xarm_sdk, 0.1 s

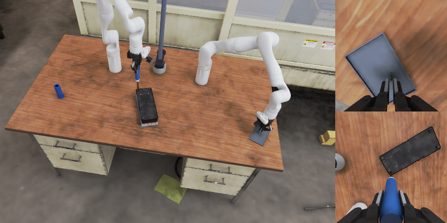R 307 -99 1027, 0 0 -100, 99 -17 0, 30. L 457 734 802, 0 0 -100, -81 -58 0, 7. Camera 1488 197 2151, -62 -4 -79, -14 99 5
right.set_servo_cartesian([307.2, -98.8, 1026.6, 179.9, 0.0, 80.2])
right.set_gripper_position(296)
left.set_servo_cartesian([457.3, 733.6, 801.8, -179.9, 0.0, -54.5])
left.set_gripper_position(68)

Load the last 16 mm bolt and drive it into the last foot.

right.set_servo_cartesian([306.5, -99.3, 1022.3, 180.0, -0.2, 80.2])
right.set_gripper_position(2)
left.set_servo_cartesian([457.4, 733.5, 801.9, -179.9, 0.0, -54.5])
left.set_gripper_position(84)
